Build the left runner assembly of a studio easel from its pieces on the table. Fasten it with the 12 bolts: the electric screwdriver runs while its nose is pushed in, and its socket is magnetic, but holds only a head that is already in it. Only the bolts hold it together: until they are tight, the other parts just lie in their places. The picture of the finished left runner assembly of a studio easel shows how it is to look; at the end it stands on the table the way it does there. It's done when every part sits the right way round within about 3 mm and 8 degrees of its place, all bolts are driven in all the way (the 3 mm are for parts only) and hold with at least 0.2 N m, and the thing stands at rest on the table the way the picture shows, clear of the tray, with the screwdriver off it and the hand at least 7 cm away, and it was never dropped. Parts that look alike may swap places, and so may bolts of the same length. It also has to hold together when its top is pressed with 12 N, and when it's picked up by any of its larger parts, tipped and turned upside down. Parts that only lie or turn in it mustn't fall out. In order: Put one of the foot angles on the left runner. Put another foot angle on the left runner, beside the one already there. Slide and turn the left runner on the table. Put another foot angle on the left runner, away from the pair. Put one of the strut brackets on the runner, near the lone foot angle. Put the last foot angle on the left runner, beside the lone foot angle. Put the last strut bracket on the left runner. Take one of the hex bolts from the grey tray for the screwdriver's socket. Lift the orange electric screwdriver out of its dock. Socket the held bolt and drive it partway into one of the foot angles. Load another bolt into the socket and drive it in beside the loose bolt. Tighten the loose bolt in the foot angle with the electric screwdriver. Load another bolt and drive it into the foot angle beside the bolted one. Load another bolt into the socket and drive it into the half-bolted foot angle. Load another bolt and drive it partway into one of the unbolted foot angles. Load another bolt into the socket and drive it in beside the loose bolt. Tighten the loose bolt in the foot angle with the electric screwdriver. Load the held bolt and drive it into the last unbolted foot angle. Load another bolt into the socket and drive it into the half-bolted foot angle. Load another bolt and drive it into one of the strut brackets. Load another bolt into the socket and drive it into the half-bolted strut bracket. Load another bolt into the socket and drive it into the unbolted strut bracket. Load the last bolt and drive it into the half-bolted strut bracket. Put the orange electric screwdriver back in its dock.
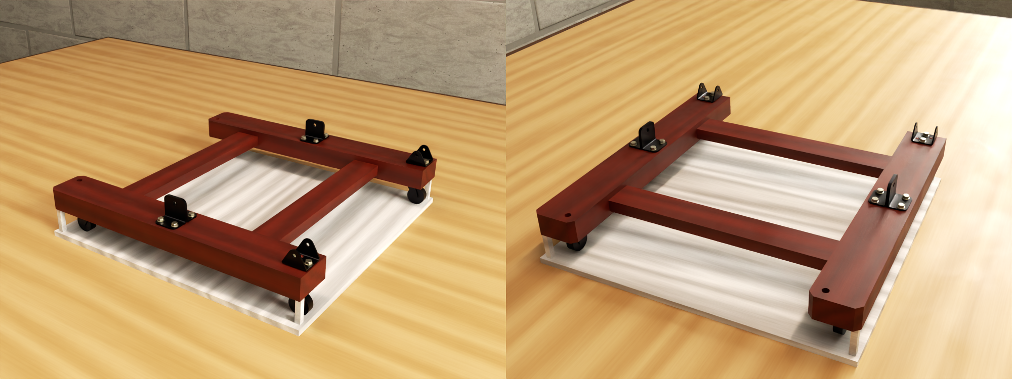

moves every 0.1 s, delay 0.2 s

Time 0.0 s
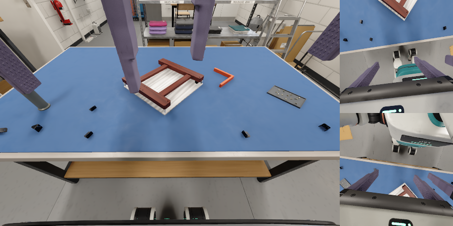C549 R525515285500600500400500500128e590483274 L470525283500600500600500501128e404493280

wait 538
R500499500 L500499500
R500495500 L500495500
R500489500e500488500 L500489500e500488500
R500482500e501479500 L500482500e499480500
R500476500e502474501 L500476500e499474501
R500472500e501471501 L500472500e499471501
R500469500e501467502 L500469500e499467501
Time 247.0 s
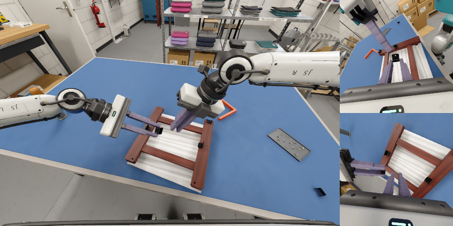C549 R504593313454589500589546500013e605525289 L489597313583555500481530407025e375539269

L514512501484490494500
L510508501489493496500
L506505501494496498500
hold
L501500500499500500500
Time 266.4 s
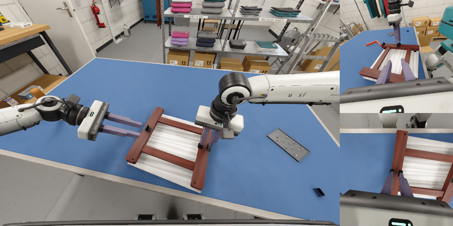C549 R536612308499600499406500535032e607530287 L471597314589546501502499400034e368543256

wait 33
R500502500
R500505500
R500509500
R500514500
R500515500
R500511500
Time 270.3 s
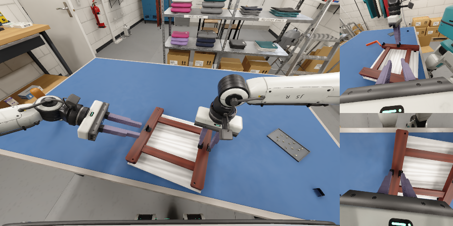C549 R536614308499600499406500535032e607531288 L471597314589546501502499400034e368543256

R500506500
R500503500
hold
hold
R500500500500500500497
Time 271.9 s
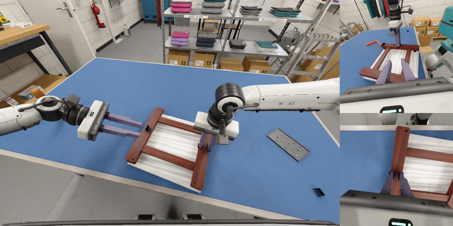C549 R536619308499600499406500535019e607534288 L471597314589546501502499400034e368543256

hold
R500500500500500500497
hold
R500500500500500500497
hold
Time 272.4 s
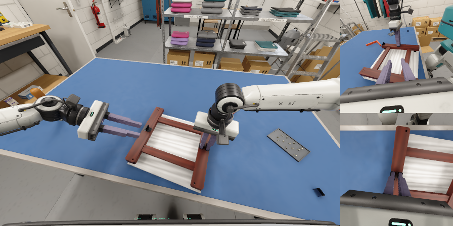C549 R536619308499600499406500535013e607534288 L471597314589546501502499400034e368543256

R501500500500500499497
hold
R500500500500500500497
hold
hold
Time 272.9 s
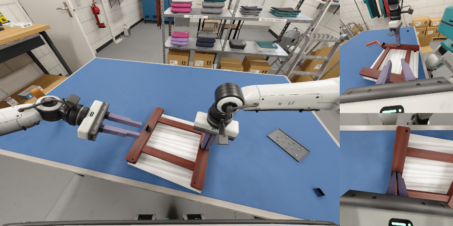C549 R536619308500600499406500535003e606533288 L471597314589546501502499400034e368543256

hold
hold
R500500500500500500508
hold
hold
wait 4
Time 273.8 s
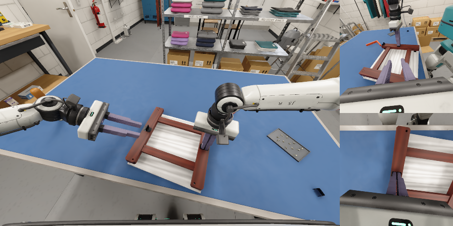C549 R536619308500600499406500535003e607533288 L471597314589546501502499400034e368543256

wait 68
R500500500500500500518
hold
hold
hold
hold
hold
hold
R500498500
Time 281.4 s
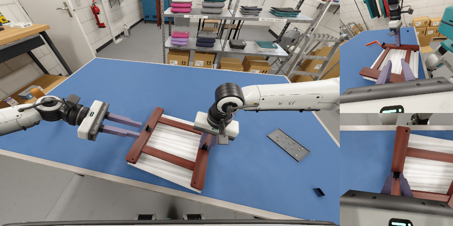C549 R536619308500600499406500535021e607533288 L471597314589546501502499400034e368543256

R500495500
R500489500
R501483500
R507481498500502500500
R514482494500505500517
R525488491500508500500e522492480
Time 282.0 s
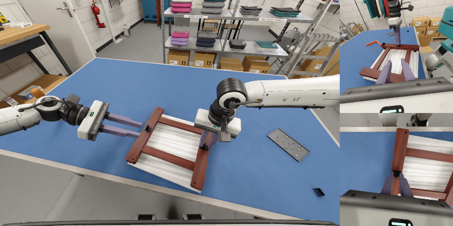C549 R536614308500600499406500535021e607531288 L471597314589546501502499400034e368543256

R534495488500510500500
R542502485499513500500
R546505483499514500500
R548506482500515499500
R548507482500515499500
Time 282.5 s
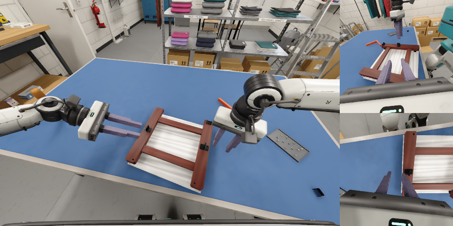C549 R552610302499600499413500550038e621530274 L471597314589546501502499400034e368543256

R548507483499515499500
R548506483499515500500
R548506483500515500500
R547506483500515499500
R547506483499515499500
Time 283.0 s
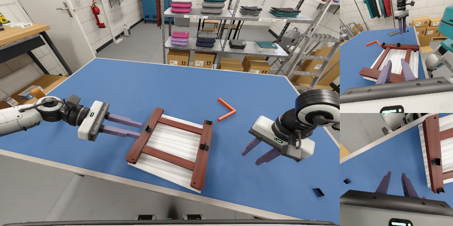C549 R578613293499600499431500572038e635535245 L471597314589546501502499400034e368543256

R548507483499515499500e500510451
R548507482500515499500
R547506482500514499500
R547506482500514499500e493506464
R547507483499515499500 Le500498500
